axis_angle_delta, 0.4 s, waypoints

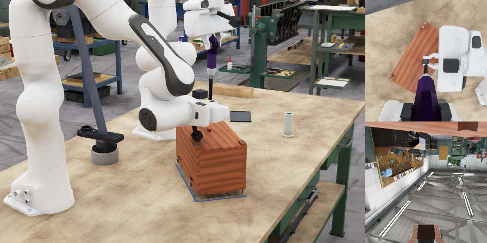R 442 -5 282, 26 97 -6, -97 26 2, 0. L 439 -3 471, 12 -3 -99, -26 -97 0, 28. Camera 1131 -1455 757, -46 83 -32, 88 48 -1

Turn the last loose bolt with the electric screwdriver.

right position: 0.0 -0.1 -0.3; rotation: 0.25 0.90 -0.35 0.8
left position: 0.0 0.0 0.5; rotation: -0.93 -0.36 -0.03 0.8; gripper: 0.0
